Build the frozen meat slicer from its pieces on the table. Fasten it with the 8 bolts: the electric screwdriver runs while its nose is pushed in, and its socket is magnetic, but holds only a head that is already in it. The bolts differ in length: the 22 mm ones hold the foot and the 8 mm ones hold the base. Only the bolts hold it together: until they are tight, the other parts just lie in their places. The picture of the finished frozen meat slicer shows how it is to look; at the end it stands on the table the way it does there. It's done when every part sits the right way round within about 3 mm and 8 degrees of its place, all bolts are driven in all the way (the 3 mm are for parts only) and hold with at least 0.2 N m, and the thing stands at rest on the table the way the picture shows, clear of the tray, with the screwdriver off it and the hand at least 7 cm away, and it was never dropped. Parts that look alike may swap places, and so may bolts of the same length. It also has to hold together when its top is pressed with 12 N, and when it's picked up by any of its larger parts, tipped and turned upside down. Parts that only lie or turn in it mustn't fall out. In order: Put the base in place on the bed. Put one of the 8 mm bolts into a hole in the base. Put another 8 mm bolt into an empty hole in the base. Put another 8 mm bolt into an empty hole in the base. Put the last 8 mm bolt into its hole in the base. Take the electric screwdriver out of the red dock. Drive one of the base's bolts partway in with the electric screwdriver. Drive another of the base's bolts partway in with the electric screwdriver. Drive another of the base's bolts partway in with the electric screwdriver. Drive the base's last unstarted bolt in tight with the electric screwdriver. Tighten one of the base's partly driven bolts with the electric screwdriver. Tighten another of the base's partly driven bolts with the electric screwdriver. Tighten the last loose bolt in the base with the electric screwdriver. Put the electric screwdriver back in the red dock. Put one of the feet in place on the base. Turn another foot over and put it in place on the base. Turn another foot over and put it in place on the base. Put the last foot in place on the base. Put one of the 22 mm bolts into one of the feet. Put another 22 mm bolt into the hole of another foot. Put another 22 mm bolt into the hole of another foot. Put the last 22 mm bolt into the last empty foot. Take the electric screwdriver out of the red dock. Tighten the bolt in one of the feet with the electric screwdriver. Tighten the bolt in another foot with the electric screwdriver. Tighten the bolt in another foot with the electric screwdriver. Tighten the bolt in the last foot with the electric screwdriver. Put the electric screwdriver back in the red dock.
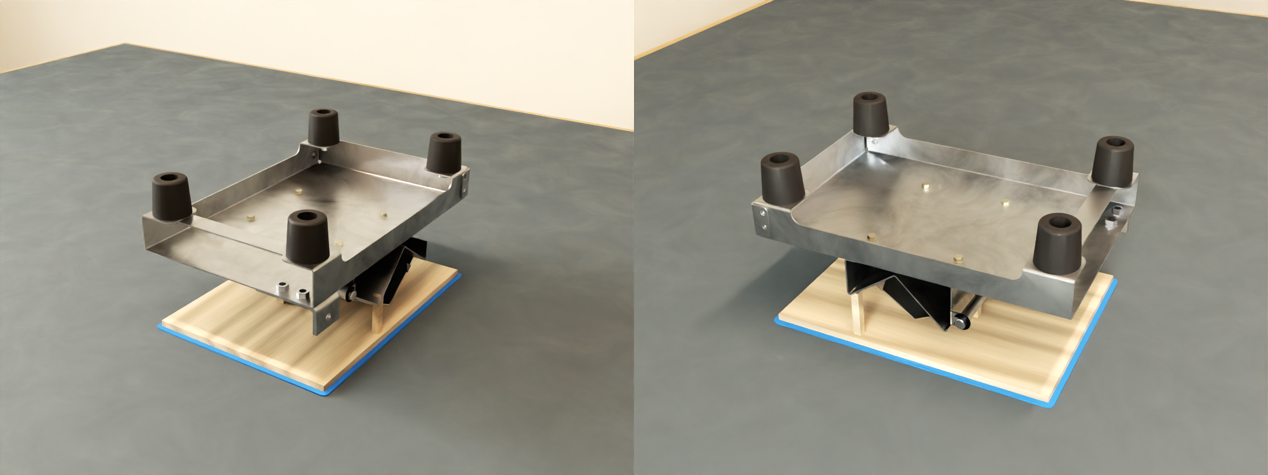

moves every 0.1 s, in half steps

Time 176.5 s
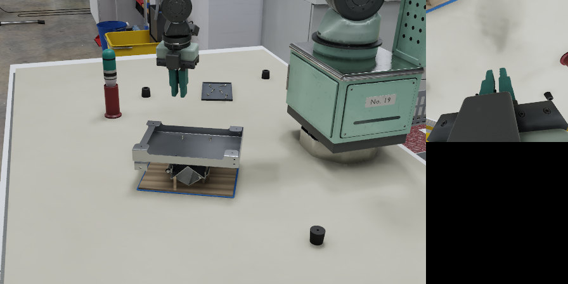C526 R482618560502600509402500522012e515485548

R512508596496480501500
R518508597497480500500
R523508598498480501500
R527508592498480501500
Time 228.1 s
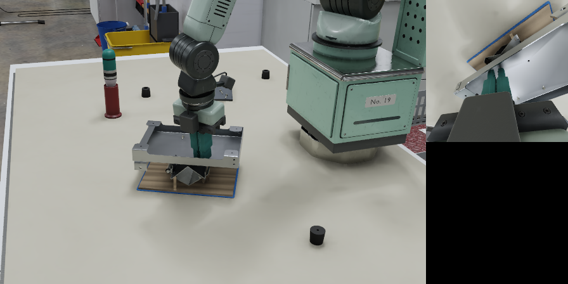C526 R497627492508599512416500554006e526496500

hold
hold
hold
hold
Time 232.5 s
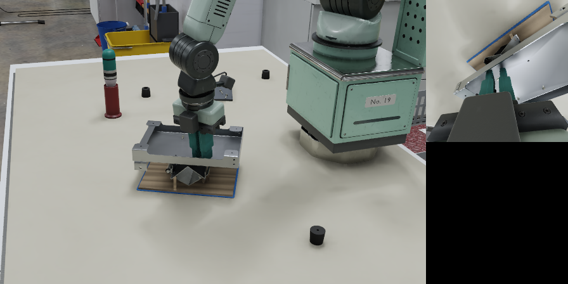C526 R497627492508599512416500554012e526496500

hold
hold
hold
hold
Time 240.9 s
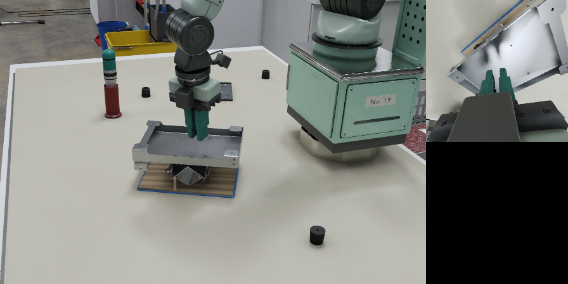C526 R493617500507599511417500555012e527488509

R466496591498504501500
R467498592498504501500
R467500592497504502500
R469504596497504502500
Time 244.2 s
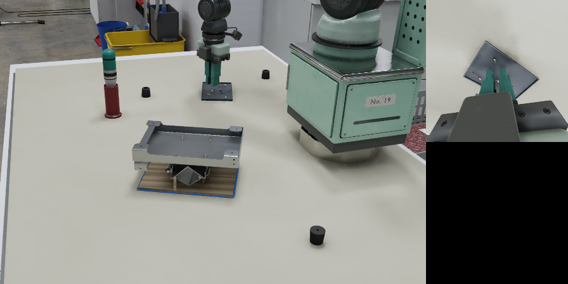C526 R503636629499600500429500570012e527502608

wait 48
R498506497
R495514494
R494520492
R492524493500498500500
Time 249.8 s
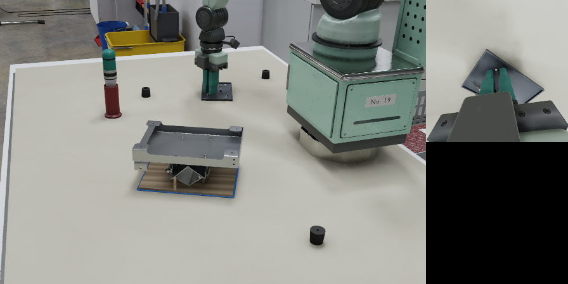C526 R502643627499600500428500570012e523507608

hold
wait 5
R500502500
hold
R500504500
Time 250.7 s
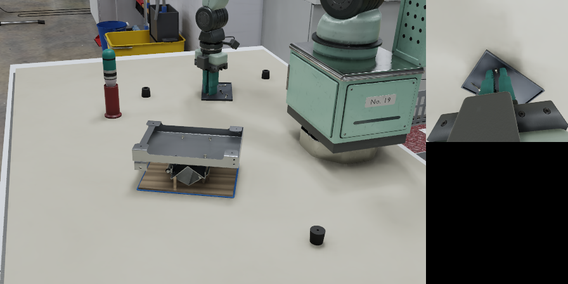C526 R501643627499600500428500570012e523507608

hold
R502504499
R502504499
hold
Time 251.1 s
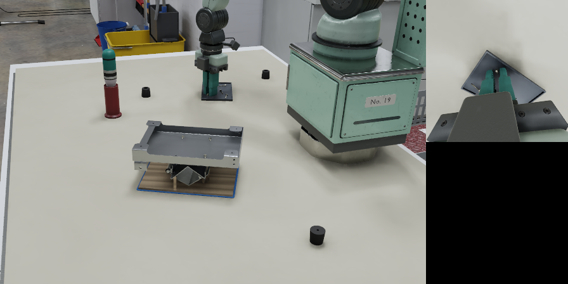C526 R502644627499600500428500570012e523508608

R500502500
R500502500
R500502500
hold
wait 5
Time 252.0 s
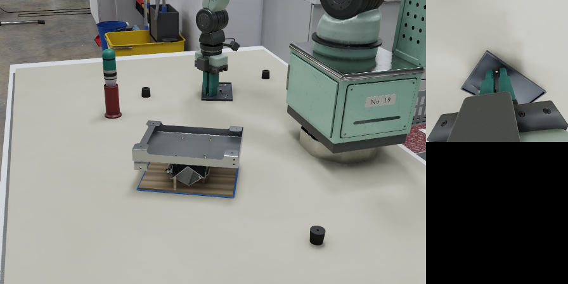C526 R502644627499600500428500570012e523508609

R500500500500500500488
hold
hold
hold
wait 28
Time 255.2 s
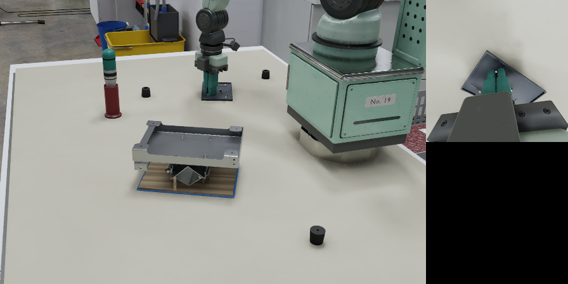C526 R502644627499600500428500570006e523508609

R502494499500498500500
R503482498500492500500
R505480496500486500500
R505490494500480500500
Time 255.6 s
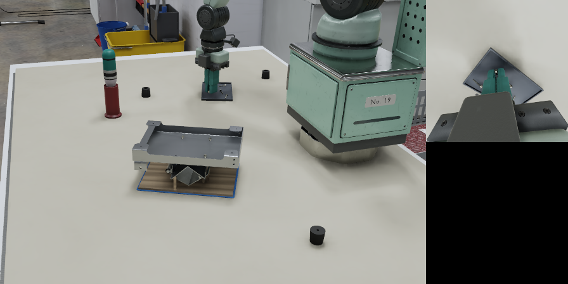C526 R502641626499600500424500564006e524506608

R507498492500476500500
R507502492500478500500
R505508494500482500500
R504514495500490500500
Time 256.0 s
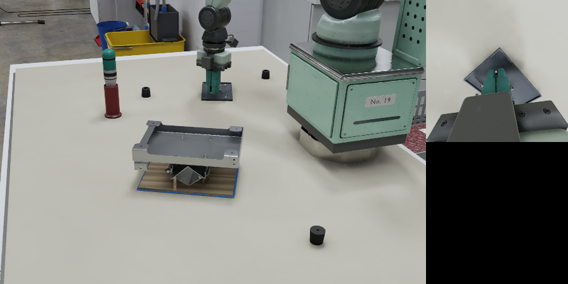C526 R504642624499600500415500552006e524505608

R502514499500496500500
R500508500
hold
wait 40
R500502500
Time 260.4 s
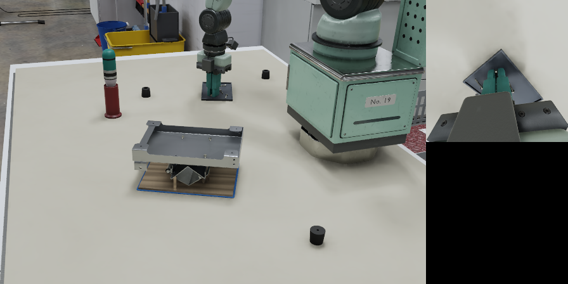C526 R504644624499600500414500552006e524507609

hold
hold
hold
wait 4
R500500500500500500515e510500510
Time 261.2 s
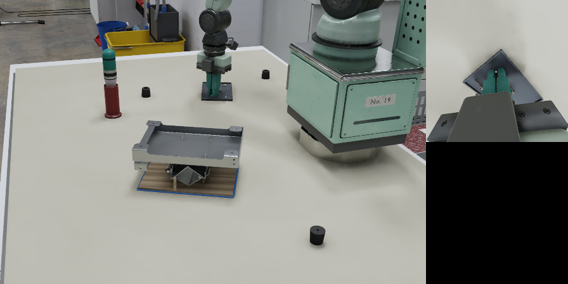C526 R504644624499600500414500552006e524507609

R500500500500500500503
R501500502500500500506
hold
R500500500
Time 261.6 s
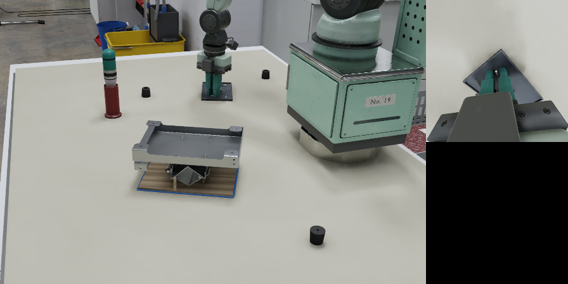C526 R504644624499600500414500552012e525507610

hold
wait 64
R500494500500502500500
R500484500500506500500
R499482498498514501500
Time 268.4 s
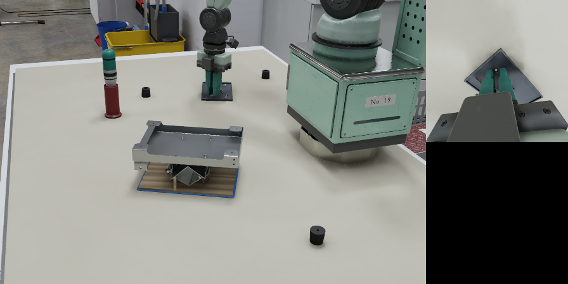C526 R504642624499600500416499554012e526506610

R499486498498524501500
R502492499498530501500
R502494499500536500500
R500496500498538501500
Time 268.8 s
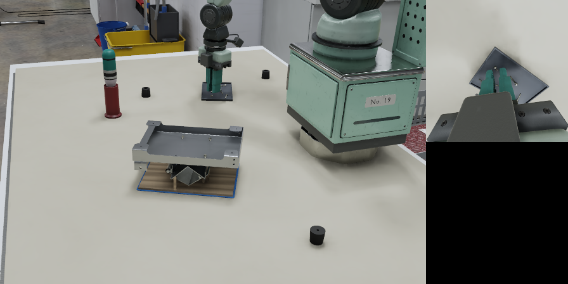C526 R504640624498600499431499572012e526504609

R499496498498538501500
R499496498500538503500
R498496497500538503500
R498496501498538504500
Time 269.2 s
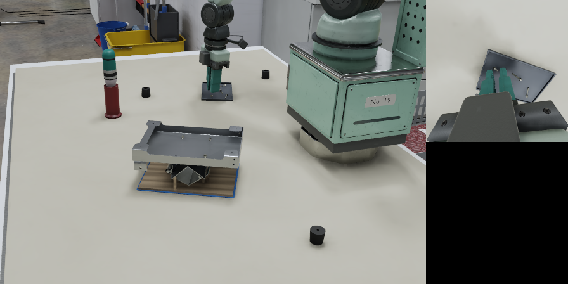C526 R504639624496600499454499589012e526503608

R498496501498536504500
R500496500498536504500
R500496497498538504500
R500498497499538506500
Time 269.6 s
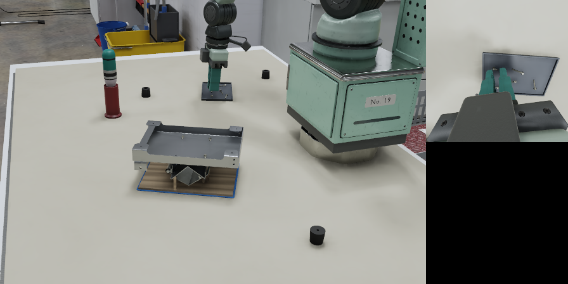C526 R504638624492600499480499598012e528502609

R499498498500536507500
R500496500499536508500
R500496500499536508500
R499496498500536507500
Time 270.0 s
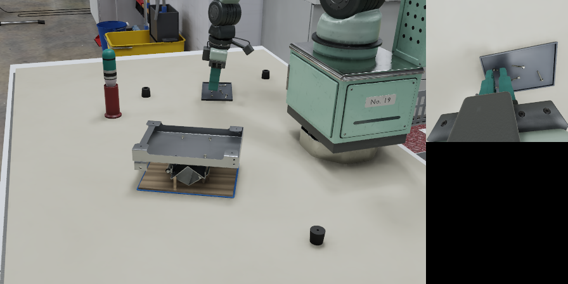C526 R504638624487599502506499600012e530501610

R499496498500536507500
R500496500502536509500
R500496500502536509500
R500496497503536510500
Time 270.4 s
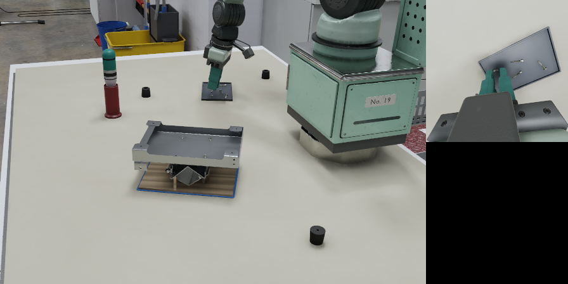C526 R504637623482598507533499595012e532500611

R499496498504536509500
R499496498504536509500
R499496498504536509500e512500509
R500496500507536510500
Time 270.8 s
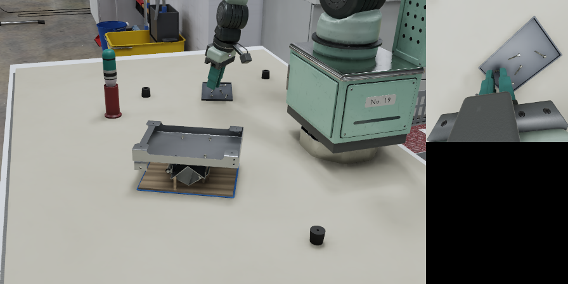C526 R504636623478596516557499582012e534500612

R500496500507536510500
R499496498507536510500
R500496497509534508500
R499496498512534509500
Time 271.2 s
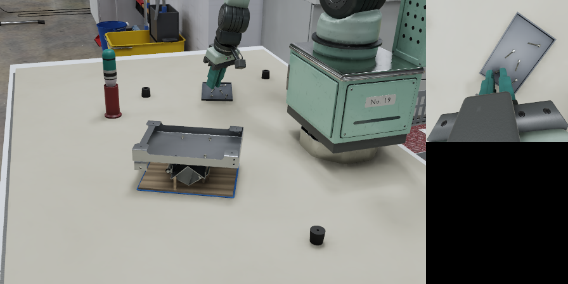C526 R504635623477593528576499565012e535501613

R499496498512534509500e490512500
R499498498512536509500
R499498498512534506500
R499498498512534506500
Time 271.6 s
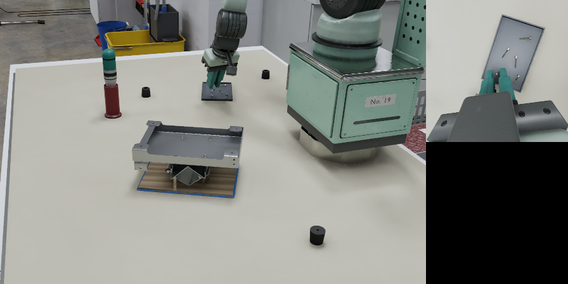C526 R503634623481589541590499543012e531503612

R499496498515536506500e473514488
R499496498515536504500
R499496498515534504500
R497496500515532504500
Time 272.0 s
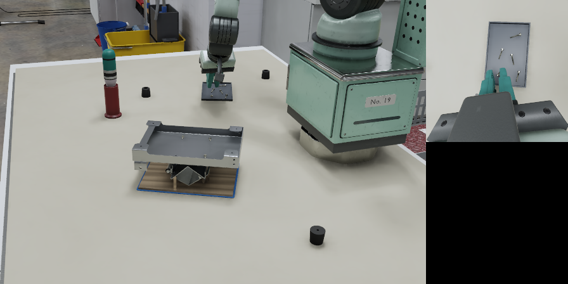C526 R503634622490584554598499519012e525506609

R500496500517534502500
R499496498518534501500e464522479
R499498498518534501500
R499496498517534500500
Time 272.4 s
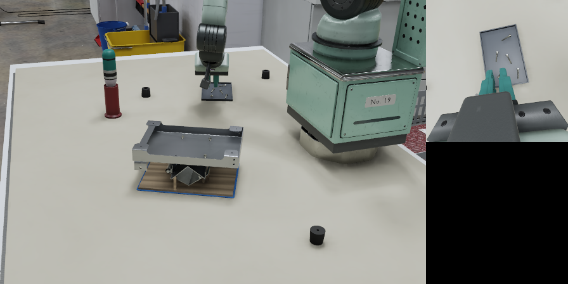C526 R503633622504576565600499494012e517510604

R500496500518534497500
R500496500519534496500
R500498500518532494500
R499498498516530495500
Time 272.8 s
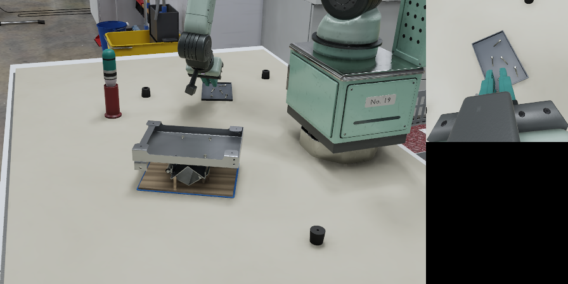C526 R503632622523567571595499470012e510515599

R499498498516528495500
R500498500514526495500e482528493
R499500498512522496500
R500504500509516498500
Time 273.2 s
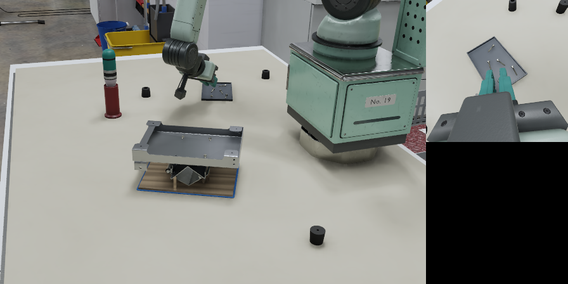C526 R503632621538559571589500454012e506521597

R500510500506510498500
R500510500
hold
hold
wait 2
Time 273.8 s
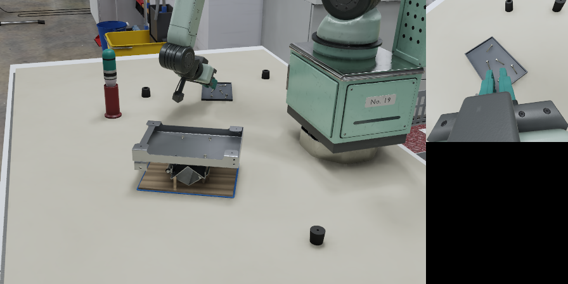C526 R503633621541557571587500451012e505524596

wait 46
R501504502
R502512506
R504520509500502500500
R504524509
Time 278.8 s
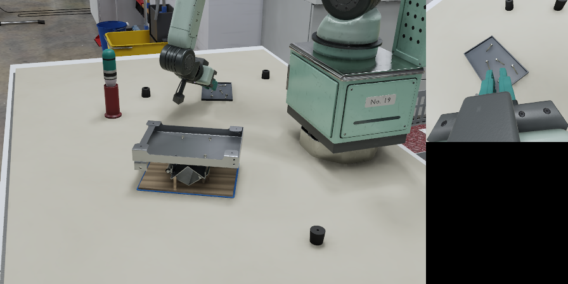C526 R503636622541557571587500450012e505526597

R502524509
R499518506
R501514502
hold
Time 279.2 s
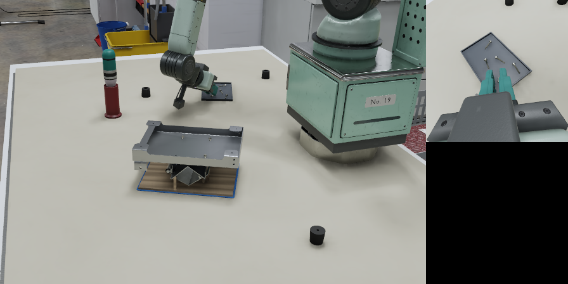C526 R504640623541557571587500450012e504530597

hold
hold
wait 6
R500502500
hold
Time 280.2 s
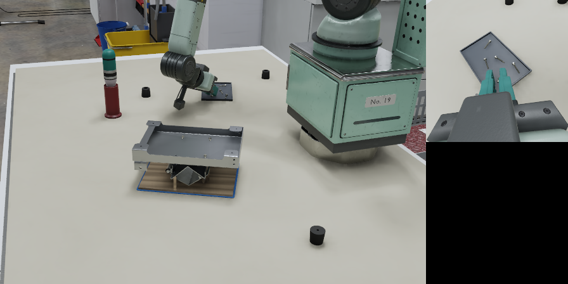C526 R504640623541557571587500450012e504530597

R500504500
hold
R500502500
R500502500
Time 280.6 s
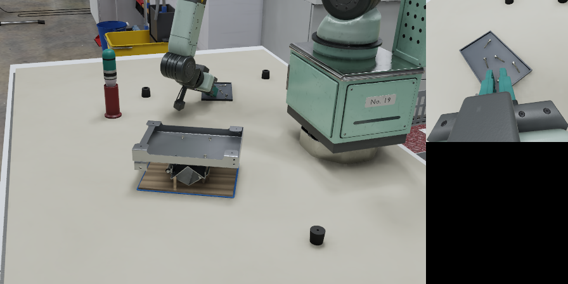C526 R504641623541557571587500450012e504531597

R500504500
hold
R500502500
hold
hold
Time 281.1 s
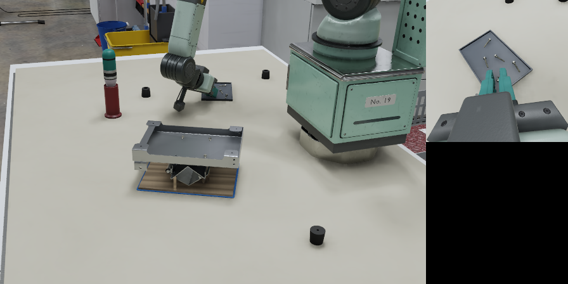C526 R504641623541557571587500450012e504531597

hold
hold
Re476486451
hold
hold
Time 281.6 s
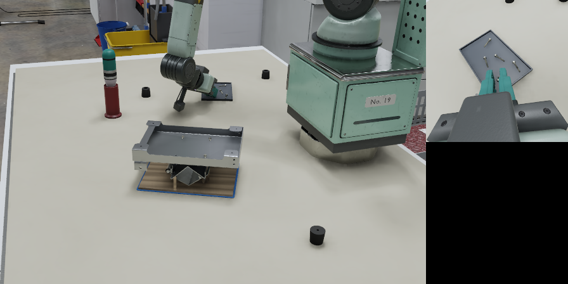C526 R504641624541557571587500450012e501529591

R501500502500502500500
hold
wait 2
R500498500
hold
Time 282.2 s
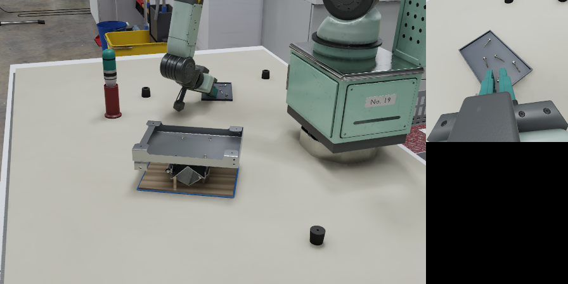C526 R504641624542557571586500449012e501529591

hold
Re494500489
hold
hold
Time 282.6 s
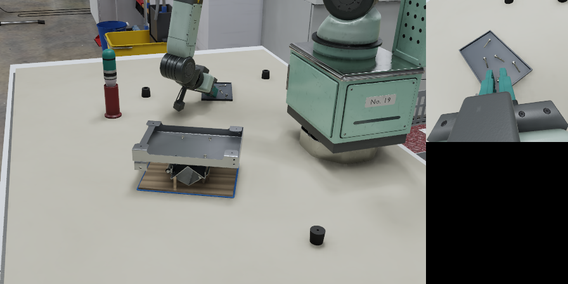C526 R504641623542557571586500450012e500529590

R500500500
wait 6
R500500500500500500488
hold
hold
hold
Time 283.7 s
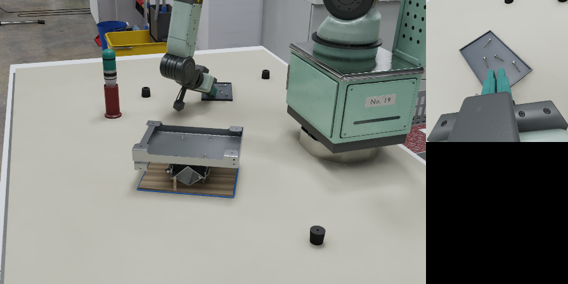C526 R504641623542557571586500449006e500529590

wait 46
R500498500
R500482500
R500462497500498500500
R495452486497490502500
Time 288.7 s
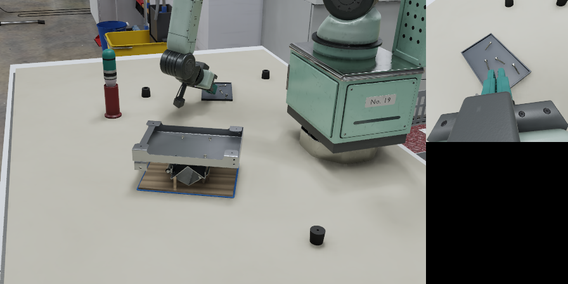C526 R504637623541557571587500450006e501525589

R490454473494480502500
R487466462491472502500
R485478456490466503500
R484484455488464504500
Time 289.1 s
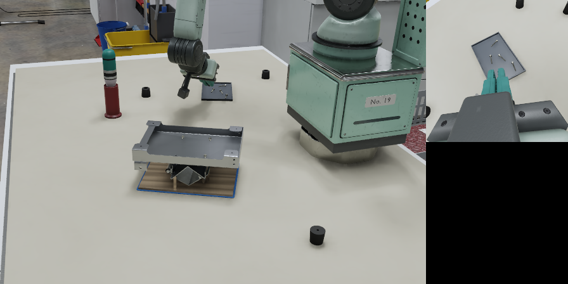C526 R501630616526562574595499468006e503514584

R484486455487464502500e511464484
R482486456488466501500
R481486454488466501500
R478488454488464501500
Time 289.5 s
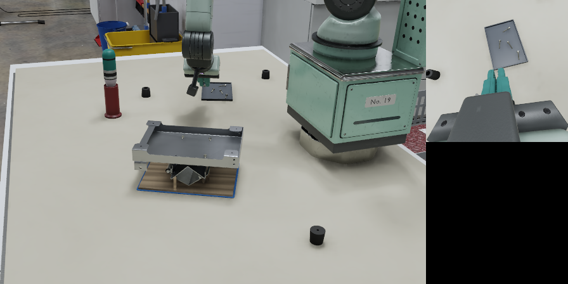C526 R498627608508568573599499490006e505507580

R475490454487464500500
R474490455487464500500
R474490455489464498500
R474490455488464497500e515476496
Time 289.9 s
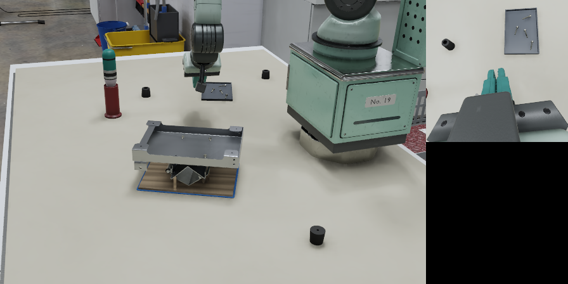C526 R492624597487575565598499520006e507501577

R474492455488464497500
R474492455488464497500
R474490455489464496500
R472490453488464494500
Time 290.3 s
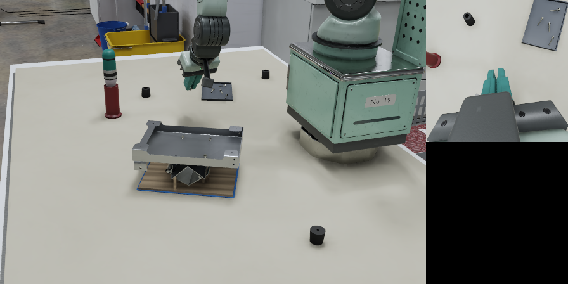C526 R486622587474581553589499545006e510496576

R476490451490464493500
R476490451490466493500e513482498
R477492452490466493500
R480492453490464493500
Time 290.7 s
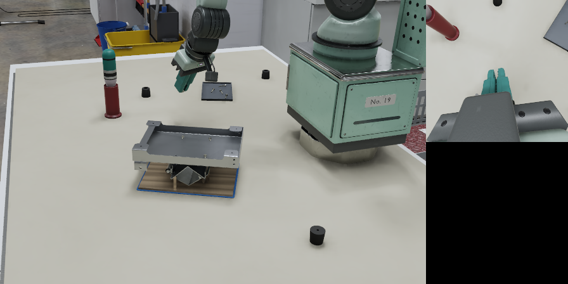C526 R481620577467586539575499567006e513492575

R484494452491464492500
R490494450493464490500
R496494448493464490500
R502494449493466490500
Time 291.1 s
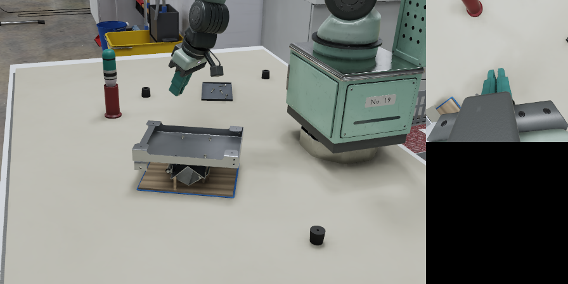C526 R478619566464590524554499584006e515489572

R503494448494464489500
R505494446494464489500
R504492449494466489500e509486478
R506492448496464488500
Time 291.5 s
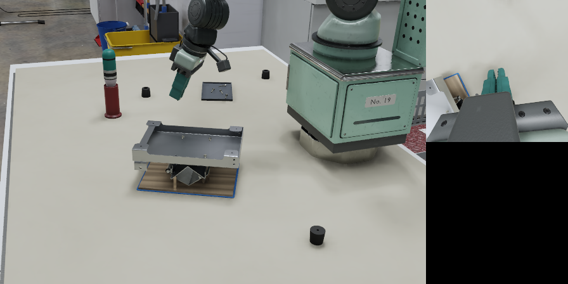C526 R479618555466593512531499595006e517485567

R508494447496464488500
R509494446498464487500
R509494448500464487500
R507494452502468489500
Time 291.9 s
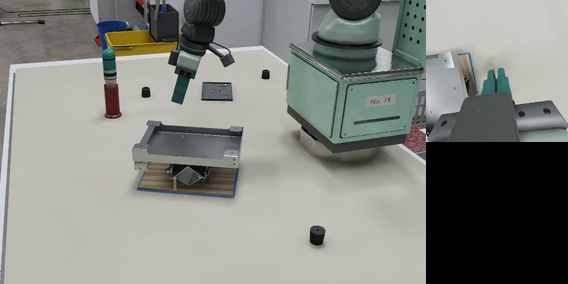C526 R481616544473596502504499600006e519482555

R506496455500470490500
R506496455500470490500
R507494450500468490500
R508492447502466489500
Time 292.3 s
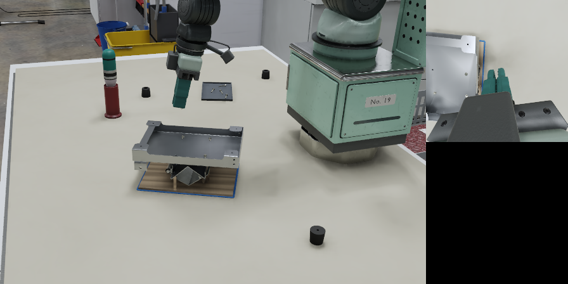C526 R482615534481598497481499598006e522481531

R509494448503464488500
R507496450506464488500
R506498451507464490500
R503498448506464488500
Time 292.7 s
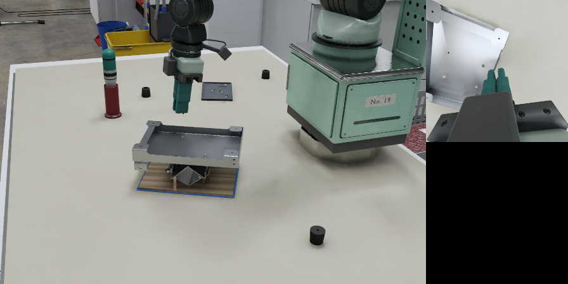C526 R483614523490599497456499590006e527484516

R503496448506464488500
R502496449507464490500
R501498452507464492500
R499500448508464491500
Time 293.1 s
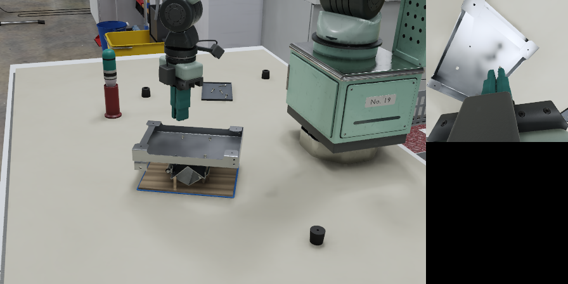C526 R484614512498600500434499575006e530487506

R494500449508466491500
R492500449510464493500
R493502450510464493500e512528459
R493508450510466493500
